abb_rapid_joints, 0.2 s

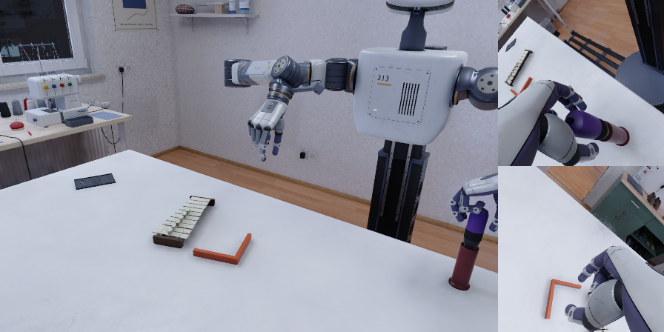R joints 89 57 -81 123 60 -82 67, 520 -200 293, 0 0 -100, 100 0 0, 23, tips 15 20 124, 15 73 125, 6 44 74, -10 40 66, -21 39 60. L joints 26 73 -28 120 107 -83 -68, 358 282 188, 1 5 -100, 26 96 5, 51, tips 15 -14 125, 23 -79 125, 6 -79 125, -10 -40 66, -21 -39 60. Torso joints 707. Base. Camera 1263 278 617, -75 -55 -38, -59 80 1
T_ROB_R: MoveAbsJ [88.9,56.8,-81.0,123.4,60.3,-82.1,67.1], vmax, fine, tool0;
T_ROB_R: g_MoveTo 23.5;
T_ROB_R: Set_thumb [15.2,19.9,124.2];
T_ROB_R: Set_index [15.0,73.1,125.2];
T_ROB_R: Set_middle [6.3,43.6,73.7];
T_ROB_R: Set_ring [-10.3,40.0,65.8];
T_ROB_R: Set_little [-21.1,39.3,59.6];
T_ROB_L: MoveAbsJ [25.6,72.8,-28.0,120.4,107.4,-83.5,-67.6], vmax, fine, tool0;
T_ROB_L: g_MoveTo 50.6;
T_ROB_L: Set_thumb [15.1,-13.7,124.8];
T_ROB_L: Set_index [23.3,-79.1,125.2];
T_ROB_L: Set_middle [6.0,-79.4,125.1];
T_ROB_L: Set_ring [-9.6,-40.0,65.9];
T_ROB_L: Set_little [-21.4,-39.0,59.7];
Set_torso [707.3];
Set_base [0.0,0.0,0.0];

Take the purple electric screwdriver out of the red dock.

T_ROB_R: Set_thumb [15.3,19.9,124.3];
T_ROB_R: Set_index [14.9,73.0,125.2];
T_ROB_R: Set_middle [6.3,43.4,73.9];
T_ROB_R: Set_ring [-10.3,39.9,65.7];
T_ROB_R: Set_little [-20.9,39.4,59.7];
T_ROB_L: MoveAbsJ [24.4,72.6,-28.4,120.1,106.3,-82.4,-68.5], vmax, fine, tool0;
T_ROB_L: g_MoveTo 50.2;
T_ROB_L: Set_thumb [15.3,-13.8,124.9];
T_ROB_L: Set_index [23.3,-79.3,125.2];
T_ROB_L: Set_middle [6.0,-79.6,125.1];
T_ROB_L: Set_ring [-9.7,-40.0,66.4];
T_ROB_L: Set_little [-21.4,-39.3,59.7];
Set_base [0.1,-0.1,0.0];
